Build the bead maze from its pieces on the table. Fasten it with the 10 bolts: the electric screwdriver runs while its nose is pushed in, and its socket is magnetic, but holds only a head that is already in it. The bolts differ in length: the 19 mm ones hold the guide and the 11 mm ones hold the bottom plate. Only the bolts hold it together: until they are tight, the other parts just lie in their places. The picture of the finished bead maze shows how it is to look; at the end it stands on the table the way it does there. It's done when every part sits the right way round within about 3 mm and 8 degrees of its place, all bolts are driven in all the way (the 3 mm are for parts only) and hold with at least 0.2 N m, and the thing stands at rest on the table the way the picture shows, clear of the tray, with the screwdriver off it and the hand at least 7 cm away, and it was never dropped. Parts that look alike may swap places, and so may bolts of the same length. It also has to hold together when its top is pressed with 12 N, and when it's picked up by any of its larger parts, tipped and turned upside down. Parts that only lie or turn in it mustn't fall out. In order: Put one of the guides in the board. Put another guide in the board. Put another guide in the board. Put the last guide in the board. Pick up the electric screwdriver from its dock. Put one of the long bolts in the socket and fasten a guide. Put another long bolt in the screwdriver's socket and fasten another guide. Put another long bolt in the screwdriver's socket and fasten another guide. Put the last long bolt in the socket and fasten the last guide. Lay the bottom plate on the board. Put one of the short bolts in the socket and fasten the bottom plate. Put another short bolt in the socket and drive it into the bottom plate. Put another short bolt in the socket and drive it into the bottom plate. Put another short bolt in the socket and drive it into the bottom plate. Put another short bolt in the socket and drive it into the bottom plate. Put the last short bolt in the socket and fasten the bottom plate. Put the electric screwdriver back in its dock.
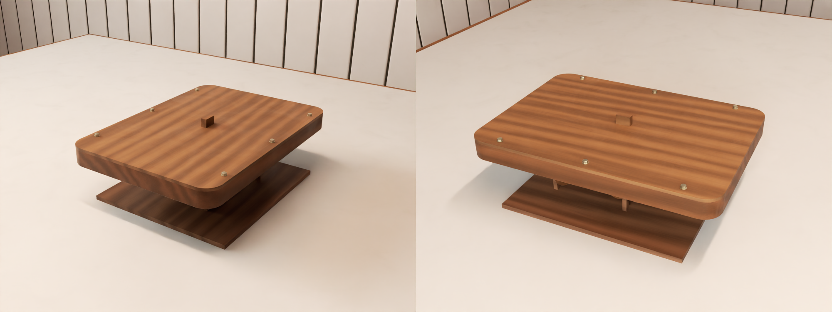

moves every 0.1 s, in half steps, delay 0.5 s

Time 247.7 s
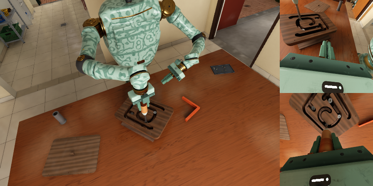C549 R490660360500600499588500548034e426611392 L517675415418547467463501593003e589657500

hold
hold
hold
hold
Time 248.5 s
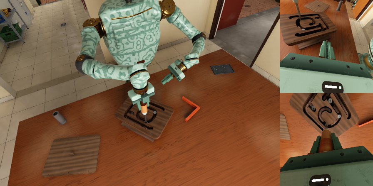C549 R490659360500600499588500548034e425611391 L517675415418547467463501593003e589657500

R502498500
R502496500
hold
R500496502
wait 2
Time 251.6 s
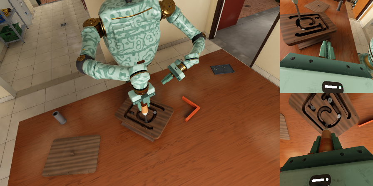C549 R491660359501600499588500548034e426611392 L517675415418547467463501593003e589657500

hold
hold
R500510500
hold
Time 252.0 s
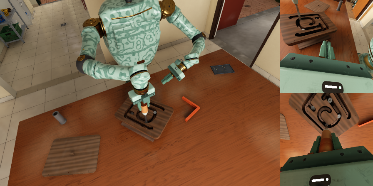C549 R491660360500600499588500548034e426611392 L517675415418547467463501593003e589657500

R500508502
R498508502
hold
hold
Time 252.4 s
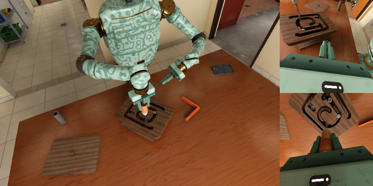C549 R491660360500600499588501548034e426611392 L517675415418547467463501593003e589657500

hold
hold
hold
hold
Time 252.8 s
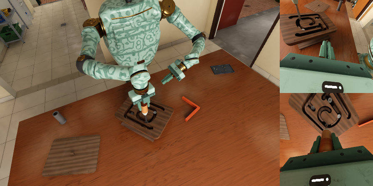C549 R491660360500600499588501548034e426611392 L517675415418547467463501593003e589657500

hold
hold
hold
hold
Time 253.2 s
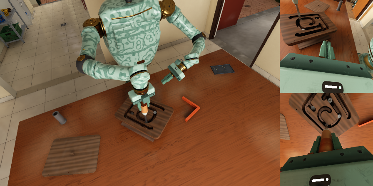C549 R490660360500600499588500548034e426611392 L517675415418547467463501593003e589657500

hold
hold
hold
hold
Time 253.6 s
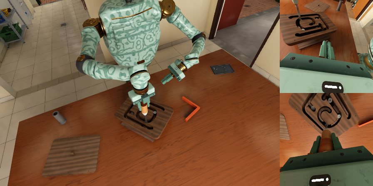C549 R490660360500600499588500548034e426611392 L517675415418547467463501593003e589657500

hold
hold
Re496474498
hold
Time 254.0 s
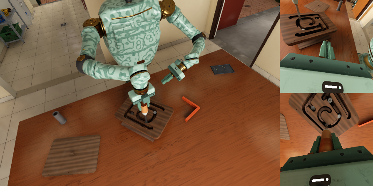C549 R490660360500600499588501548034e426611392 L517675415418547467463501593003e589657500

R500504500
R500500502
hold
hold
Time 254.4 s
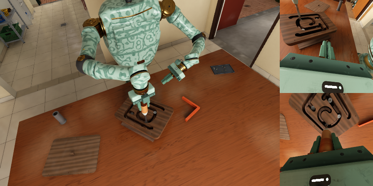C549 R490660360500600499588501548034e426611392 L517675415418547467463501593003e589657500

hold
hold
hold
hold
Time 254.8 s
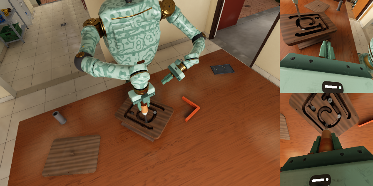C549 R491660360500600499588501548034e425607391 L517675415418547467463501593003e589657500

hold
R500502500
R500500500
R500498500
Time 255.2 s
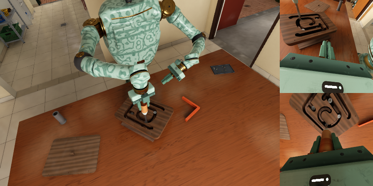C549 R490660360500600499588501548034e425607391 L517675415418547467463501593003e589657500

hold
hold
hold
hold
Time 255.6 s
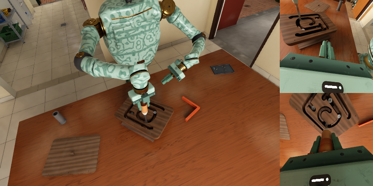C549 R490660359500600499588501548034e425607391 L517675415418547467463501593003e589657500

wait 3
R502504502
hold
R500506502
R500506500
hold
hold
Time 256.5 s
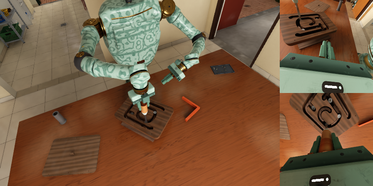C549 R490659359500600499588501548034e425607391 L517675415418547467463501593003e589657500

R500506502
hold
hold
R502506500
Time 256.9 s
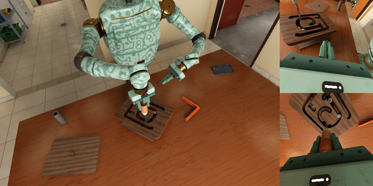C549 R490660360500600499588501548034e425607391 L517675415418547467463501593003e589657500

hold
hold
R500506502
R500508502
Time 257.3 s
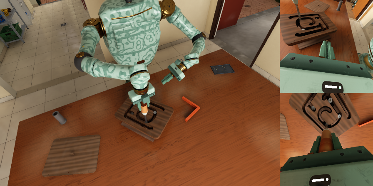C549 R490660360500600498588501548034e425607391 L517675415418547467463501593003e589657500

hold
hold
hold
hold
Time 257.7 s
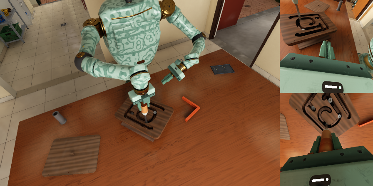C549 R490660359500600499588501548034e426607391 L517675415418547467463501593003e589657500

hold
hold
R500508500
hold
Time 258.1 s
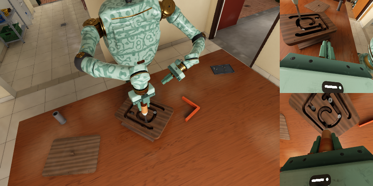C549 R490661360500600499588501548034e425608391 L517675415418547467463501593003e589657500

hold
hold
hold
hold
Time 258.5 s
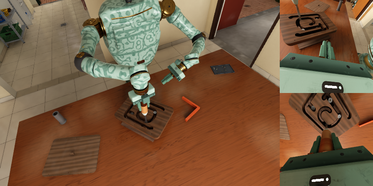C549 R490661360500600499588501548034e425608391 L517675415418547467463501593003e589657500

R502506502
R502508502
hold
hold
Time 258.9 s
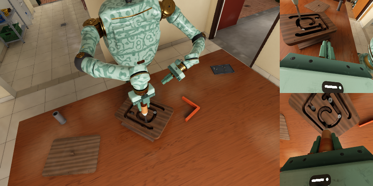C549 R490661359500600499588501548034e425608391 L517675415418547467463501593003e589657500

hold
hold
hold
R500508500
